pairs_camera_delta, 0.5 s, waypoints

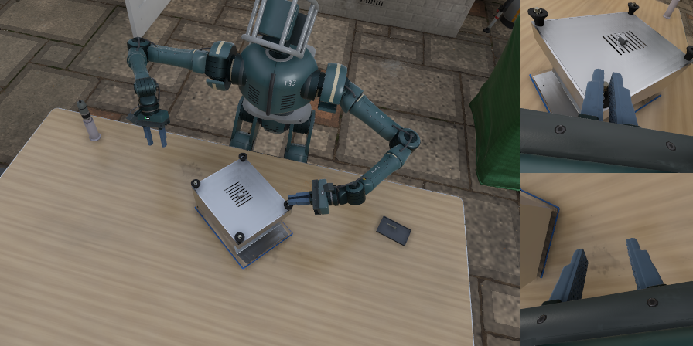R -369 -110 1441, 5 83 55, -95 -13 28, 46. L 106 90 1340, -96 12 24, 5 -82 57, 8. Base. Camera 1332, 6 -58 -81

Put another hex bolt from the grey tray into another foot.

L: position x=-1 y=+6 z=+8 grip=-8
